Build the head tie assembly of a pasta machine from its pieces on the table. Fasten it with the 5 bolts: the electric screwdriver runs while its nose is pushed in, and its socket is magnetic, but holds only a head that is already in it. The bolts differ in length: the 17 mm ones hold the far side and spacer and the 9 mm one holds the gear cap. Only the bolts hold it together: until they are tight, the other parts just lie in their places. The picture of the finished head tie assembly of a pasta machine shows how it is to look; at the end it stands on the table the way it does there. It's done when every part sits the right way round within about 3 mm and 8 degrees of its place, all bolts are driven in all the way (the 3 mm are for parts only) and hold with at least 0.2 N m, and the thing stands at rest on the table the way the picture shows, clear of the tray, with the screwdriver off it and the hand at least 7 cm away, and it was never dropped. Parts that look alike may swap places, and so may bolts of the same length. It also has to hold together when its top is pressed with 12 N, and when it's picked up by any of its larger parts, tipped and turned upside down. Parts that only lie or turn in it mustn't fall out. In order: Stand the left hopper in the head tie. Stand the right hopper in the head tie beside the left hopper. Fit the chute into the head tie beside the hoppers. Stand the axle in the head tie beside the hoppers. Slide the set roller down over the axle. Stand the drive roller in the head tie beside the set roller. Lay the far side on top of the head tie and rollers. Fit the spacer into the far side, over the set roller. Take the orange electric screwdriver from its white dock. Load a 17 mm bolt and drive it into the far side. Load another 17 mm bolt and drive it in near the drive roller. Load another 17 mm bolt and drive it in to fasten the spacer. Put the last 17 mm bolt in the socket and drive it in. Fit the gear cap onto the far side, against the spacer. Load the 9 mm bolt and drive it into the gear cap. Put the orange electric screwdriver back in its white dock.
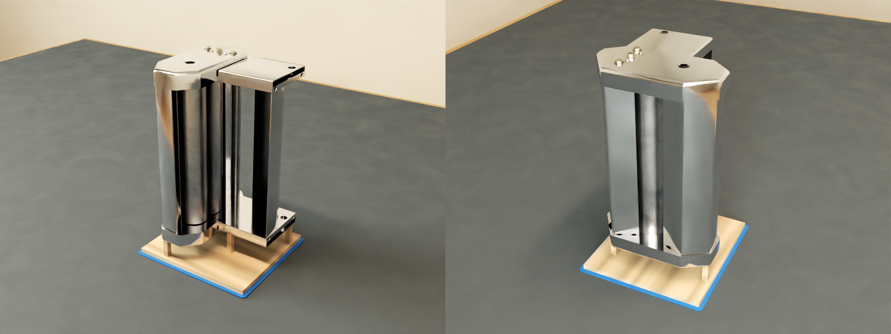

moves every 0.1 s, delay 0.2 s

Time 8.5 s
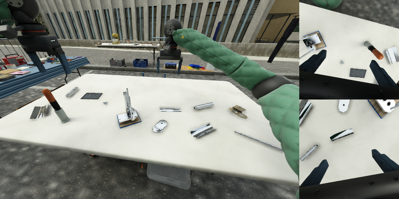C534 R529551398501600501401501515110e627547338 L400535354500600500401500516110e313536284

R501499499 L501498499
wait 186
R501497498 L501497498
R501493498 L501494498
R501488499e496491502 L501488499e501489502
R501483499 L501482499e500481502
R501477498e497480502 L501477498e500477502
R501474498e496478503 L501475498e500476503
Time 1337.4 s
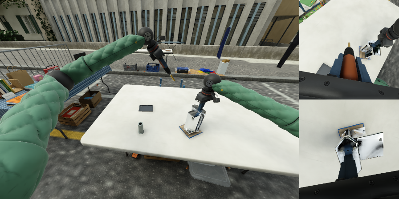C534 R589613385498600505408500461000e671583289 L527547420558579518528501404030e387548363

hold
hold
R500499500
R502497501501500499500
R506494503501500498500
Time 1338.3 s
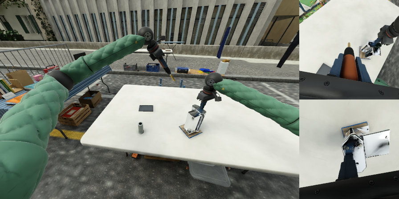C534 R593611386501600506408503461000e671582288 L527547420558579518528501404030e387548363

R503501501
hold
hold
hold
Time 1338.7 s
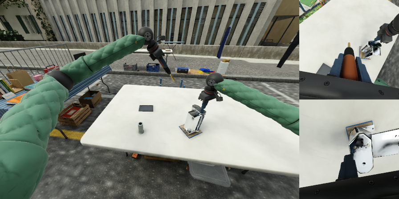C534 R596612388503600507408506461000e672581287 L527547420558579518528501404030e387548363

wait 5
R499499499
R499500499
R499500499
R499500499
R499501499
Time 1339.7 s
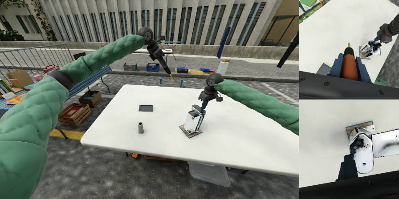C534 R596612388503600507408506461000e672581287 L527547420558579518528501404030e387548363

hold
hold
hold
hold
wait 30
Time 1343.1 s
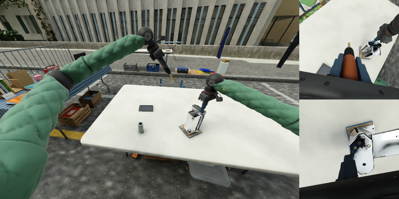C534 R596613388503600507408506461000e672581287 L527547420558579518528501404030e387548363

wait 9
R498500500
R497498503
R495495508
R493495513
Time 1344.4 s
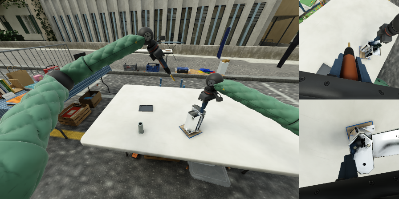C534 R596613388503600507408506461000e672581288 L527547420558579518528501404030e387548363

R492496515
R492499514
R493501512
R496500506
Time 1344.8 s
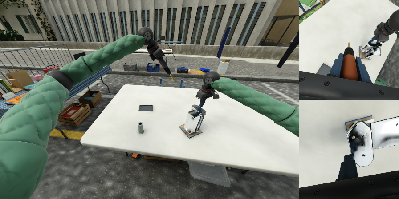C534 R594612394503600507408506461000e669581292 L527547420558579518528501404030e387548363

hold
hold
hold
hold
hold
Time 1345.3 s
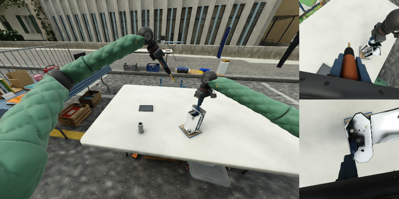C534 R592612397503600507408506461000e667582295 L527547420558579518528501404030e387548363

hold
hold
R499499499
R499500499
R499501499
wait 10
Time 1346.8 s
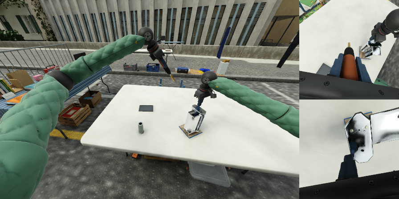C534 R593613397503600507408506461000e667582295 L527547420558579518528501404030e387548363

hold
hold
hold
hold
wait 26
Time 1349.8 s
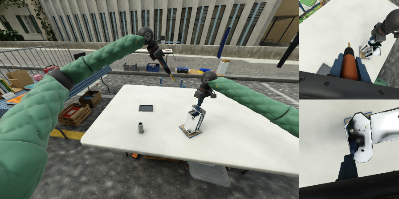C534 R593613397503600507408506461000e667582295 L527547420558579518528501404030e387548363

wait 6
R495498498
R491494495
R485494493
R481496492e494495509
R482500492e496491508
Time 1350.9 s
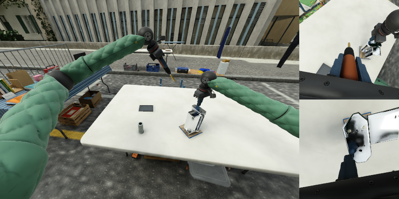C534 R591612396503600507408506461000e667582296 L527547420558579518528501404030e387548363

R486501493e496492507
R492502496
hold
hold
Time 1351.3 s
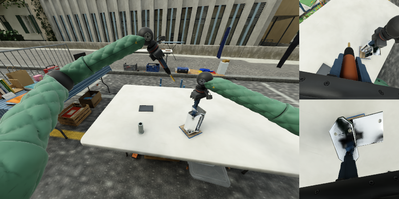C534 R584613393503600507408506461000e666579297 L527548420558579518528501404030e387549363

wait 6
R499499499
R499500499
hold
hold
hold
hold
